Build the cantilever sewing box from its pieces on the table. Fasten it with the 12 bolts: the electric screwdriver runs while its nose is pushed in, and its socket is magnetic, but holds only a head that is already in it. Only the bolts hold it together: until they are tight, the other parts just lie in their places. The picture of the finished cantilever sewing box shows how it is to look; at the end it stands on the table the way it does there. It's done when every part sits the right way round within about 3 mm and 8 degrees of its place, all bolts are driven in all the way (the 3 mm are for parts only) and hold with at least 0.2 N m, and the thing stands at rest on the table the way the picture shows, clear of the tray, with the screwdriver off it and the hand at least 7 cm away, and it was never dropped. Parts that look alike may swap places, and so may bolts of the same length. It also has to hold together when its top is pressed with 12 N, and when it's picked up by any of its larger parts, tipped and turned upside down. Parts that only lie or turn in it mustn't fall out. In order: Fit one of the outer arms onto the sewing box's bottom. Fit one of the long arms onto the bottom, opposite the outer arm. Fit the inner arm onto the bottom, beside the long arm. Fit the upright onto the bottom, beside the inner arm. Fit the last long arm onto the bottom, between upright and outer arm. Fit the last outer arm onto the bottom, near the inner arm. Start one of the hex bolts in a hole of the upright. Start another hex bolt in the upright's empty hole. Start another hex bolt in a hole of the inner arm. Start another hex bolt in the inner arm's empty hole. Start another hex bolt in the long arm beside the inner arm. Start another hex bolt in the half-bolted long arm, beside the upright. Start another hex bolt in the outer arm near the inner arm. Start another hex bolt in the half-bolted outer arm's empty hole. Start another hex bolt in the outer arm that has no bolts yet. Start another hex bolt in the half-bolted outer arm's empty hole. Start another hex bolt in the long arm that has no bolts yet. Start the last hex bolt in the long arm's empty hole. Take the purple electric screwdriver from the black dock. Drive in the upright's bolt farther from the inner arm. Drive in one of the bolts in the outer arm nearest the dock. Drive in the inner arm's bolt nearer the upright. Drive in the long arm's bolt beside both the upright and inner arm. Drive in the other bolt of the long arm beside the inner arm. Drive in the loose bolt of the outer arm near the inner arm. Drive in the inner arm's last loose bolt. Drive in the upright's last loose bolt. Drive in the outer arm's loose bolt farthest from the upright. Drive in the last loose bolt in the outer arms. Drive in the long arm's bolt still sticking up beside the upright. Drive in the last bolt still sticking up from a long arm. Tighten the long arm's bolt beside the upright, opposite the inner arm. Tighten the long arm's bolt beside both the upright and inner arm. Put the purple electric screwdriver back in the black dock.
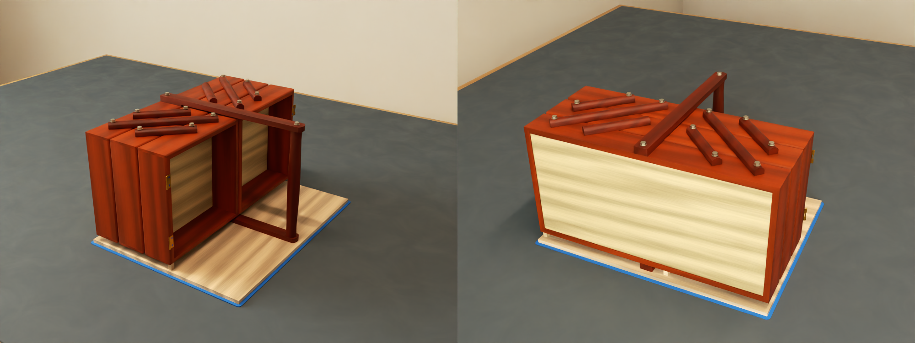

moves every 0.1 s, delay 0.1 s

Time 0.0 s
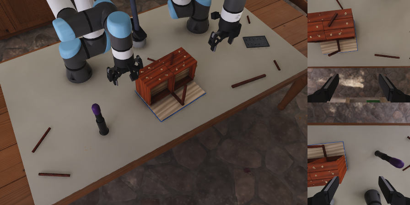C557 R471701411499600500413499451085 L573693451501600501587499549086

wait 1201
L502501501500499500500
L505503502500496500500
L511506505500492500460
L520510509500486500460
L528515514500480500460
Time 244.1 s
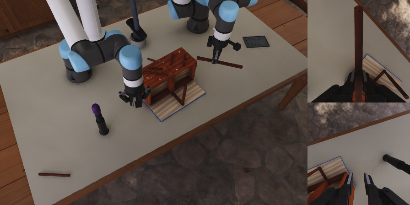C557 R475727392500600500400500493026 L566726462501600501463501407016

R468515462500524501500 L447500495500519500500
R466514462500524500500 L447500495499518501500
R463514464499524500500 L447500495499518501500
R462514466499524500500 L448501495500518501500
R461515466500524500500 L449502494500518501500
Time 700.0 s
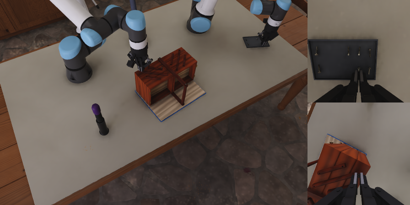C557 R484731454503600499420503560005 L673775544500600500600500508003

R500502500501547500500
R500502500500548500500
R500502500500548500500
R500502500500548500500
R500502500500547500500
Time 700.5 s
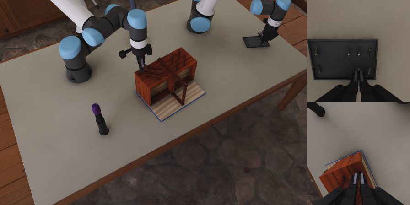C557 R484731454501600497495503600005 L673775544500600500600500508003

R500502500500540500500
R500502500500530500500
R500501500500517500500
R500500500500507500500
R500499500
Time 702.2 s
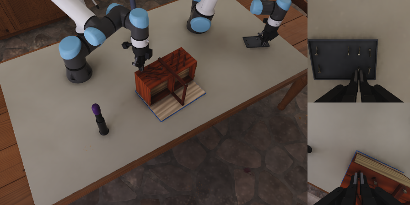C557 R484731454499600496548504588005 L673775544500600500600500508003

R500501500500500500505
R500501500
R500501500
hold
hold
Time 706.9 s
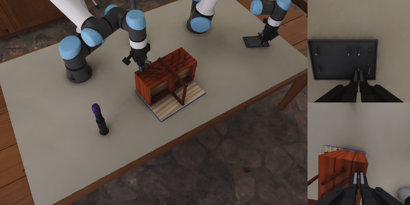C557 R484731454503600498442503581005 L673775544500600500600500508003

R500502500500547500500
R500502499500547500500
R500501499501547500500
R499501499500545500500
R499501500500537500500
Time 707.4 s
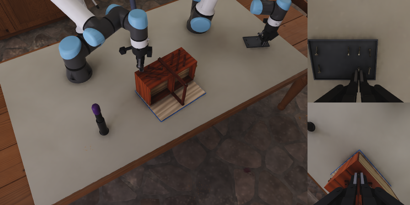C557 R484731454500600496532503595005 L673775544500600500600500508003

R499501500500526501500
R500501500500514501500
R500500500
R499499500500501500500
R499498500
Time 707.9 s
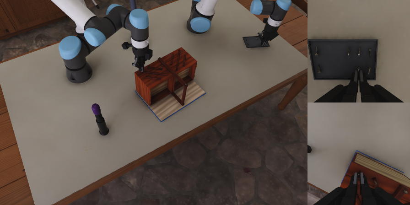C557 R484731454499600496548503587005 L673775544500600500600500508003

hold
hold
R500498500
hold
hold
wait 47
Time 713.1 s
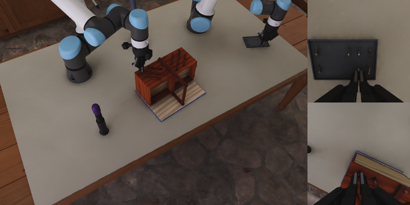C557 R484731454499600497548503587005 L673775544500600500600500508003

hold
R500498500500500500514
R500498500500500500507
hold
R499500500500500501500
hold
R500498500 L500497500
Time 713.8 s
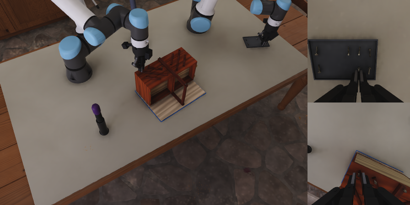C557 R484731453499600496548504587013 L673775544500600500600500508003

R500496500 L500493500
R501491500500499500500 L499488499
R504488501500496500500 L497484498501498502500
R512486504500490500500 L491479495502495505500
R520486507500483500500 L483477491504492507500
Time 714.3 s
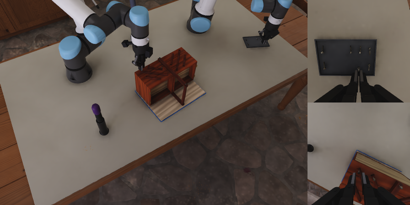C557 R486726454499600496542504591013 L671768543497600502599503512003

R529486509500475501500 L474478485506489511500
R537488511500468501500 L467480480507486515500
R544491513501462501500 L461482477508483517500
R548492514501459500500 L458483475509481518500
R549493515501459500500 L457482474510480519500
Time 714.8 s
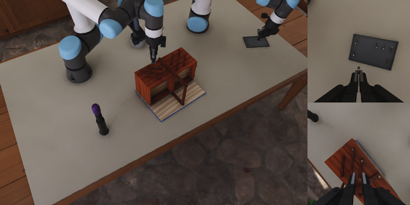C557 R507719460499600496481503598013 L653757533471595511589522540003

R548493516501459500500 L458481474509481520500
R549492516501458500500 L457482474509481520500
R550492516501458499500 L456482473509480520500
R548492515501459499500 L458482473509480520500
R549491514500458500500 L459483473509480520500
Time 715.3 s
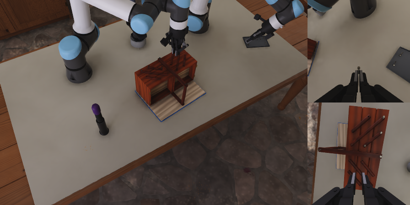C557 R531715468500600498422502563013 L632748520441580511562536570003

R549491514500459500500 L459483473509480520500
R550492516501458500500 L458482473509479520500
R549493515501458500500 L458481472509479520500
R547494514501460500500 L459481472508480520500
R540498512501466500500 L459482472508480520500
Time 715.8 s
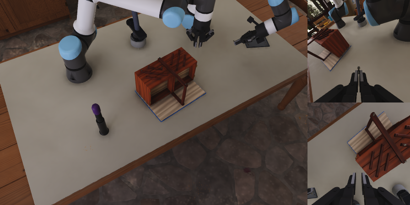C557 R560711476500600499402500483013 L608737504415553494515535592003

R533501510500472500500 L458482472509480520500
R523504507500480499500 L459482472509480519500
R515505504500487499500 L459482473509479519500
R508505502 L460482474508479518500
R502505500500499500500 L464483475507481517500
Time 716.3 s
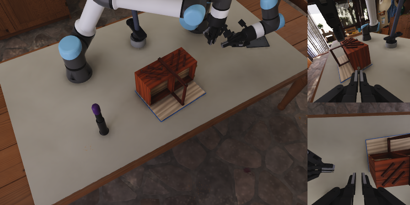C557 R571712480500600500413500451013 L587729491409529471476518595003

R500502500 L470486479507484515500
L476489483506487512500
L485493489503491508500
L491497493502494505500
hold
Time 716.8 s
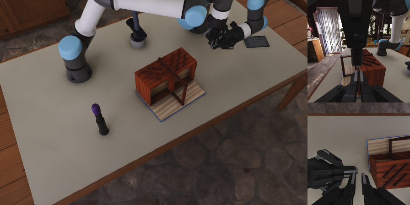C557 R571713480500600500413500451013 L574723482413514453453501588003

hold
L500500500
hold
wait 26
R500501500
R499503500
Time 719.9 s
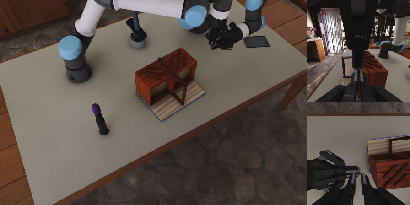C557 R571713480500600500413500451013 L573722481413513452451499587003

R498505499
R498505499
R499504500
R500503500
R500502500
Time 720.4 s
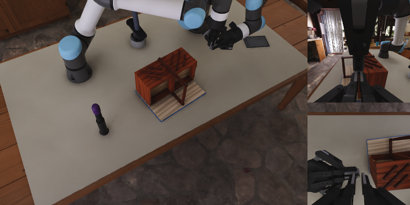C557 R571716480500600500413500451013 L573722481413513452451499587003

hold
R500501500
R500501500500500500487
hold
hold
L500500500500500500495
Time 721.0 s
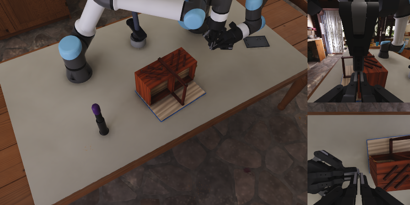C557 R571716480500600500413500451005 L573722481413513452451499587004

hold
hold
hold
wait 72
L500500500500500500514
L500500500500500500508
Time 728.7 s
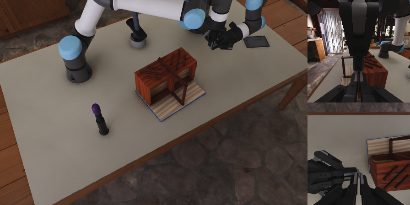C557 R571716480500600500413500451005 L573722481413513452451499587005

hold
hold
hold
L501500501
R498500499 L504499502
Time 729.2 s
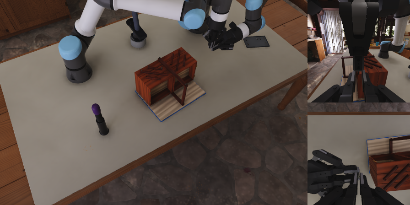C557 R571716480500600500413500451005 L573722481413513452451499587014

R494500497 L508499504
R489499493 L513499507501500500496
R481500488 L519500512503498499500
R472502484 L526503518505496497500
R465503480 L530507523508494495500
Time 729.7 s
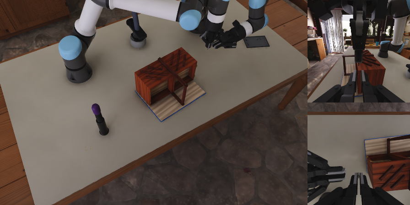C557 R564716476500600500413500451005 L581722486415516450449498586010

R459505476 L533511526512493494500
R456505474 L535514528515491492500
R454506474 L537517530517489491500
R455505474 L537517531517488490500
R455506474 L536517532518489490500
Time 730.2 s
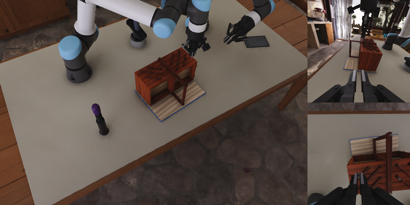C557 R539719461500600500413501451005 L602730503429541443432484572010

R457507475 L536516532518489490500
R459507475 L537517532519488490500
R465508479 L537518532519488490500
R473510484 L537517532518488490500
R483511490 L537517532518489490500
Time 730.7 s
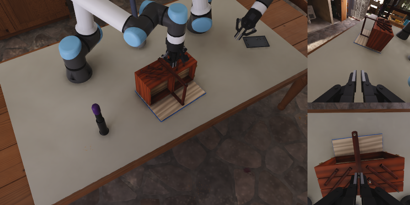C557 R520723450500600500413501451005 L619739518448567447417477551010

R491510495 L538517532518489490500
R496508497 L538517533519488490500
R499505499 L538517533519488489500
L538517532518488489500
R501501500 L539518534518488490500
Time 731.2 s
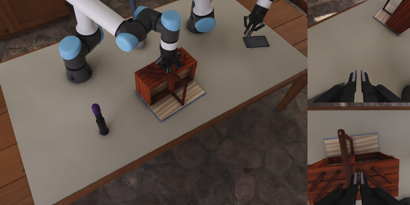C557 R516727448500600500413500451005 L640748536472589463405480525010

L538518534518488490500
L538517534519488490500
L535516531517489490500
L530516527515490491500
L523515521512492493500
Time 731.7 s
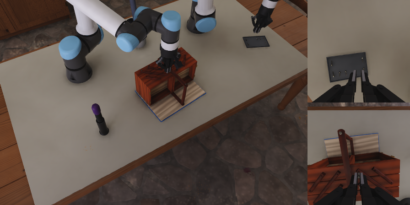C557 R516727448500600500413500451005 L660757553492599489400492500010

L518513515509494494500
L511511509506497496500
L505508504503499498500
hold
hold
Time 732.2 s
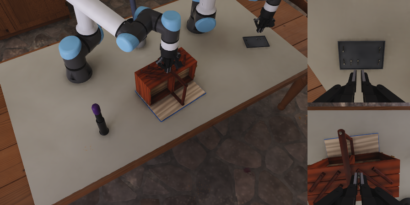C557 R516727448500600500413500451005 L666763559499600500400499492010

hold
hold
L500501500
hold
L500500500
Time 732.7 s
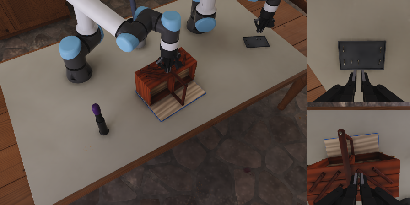C557 R516727448500600500413500451005 L666763559499600500400499492010

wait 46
L500502500
R500501500 L500506500
R500502500 L500512500
R499503500 L500517500
L500519500
